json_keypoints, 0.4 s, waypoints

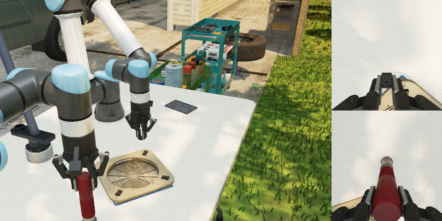R 436 -276 216, 0 0 -100, -87 -50 0, 35. L 351 200 82, 0 1 -100, 100 3 0, 15. Camera 871 -792 732, -35 83 -44, 92 39 1
{"right": {"points": [435.2, -275.1, 335.9, 459.8, -261.6, 216.0, 411.7, -289.4, 215.9]}, "left": {"points": [351.3, 198.0, 202.5, 368.8, 200.2, 82.5, 334.0, 199.2, 82.4]}}

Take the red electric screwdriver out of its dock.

{"right": {"points": [435.2, -275.2, 335.9, 455.5, -264.1, 216.0, 416.0, -286.9, 215.9]}, "left": {"points": [327.1, 131.3, 209.7, 335.5, 126.5, 89.7, 318.3, 136.7, 89.7]}}
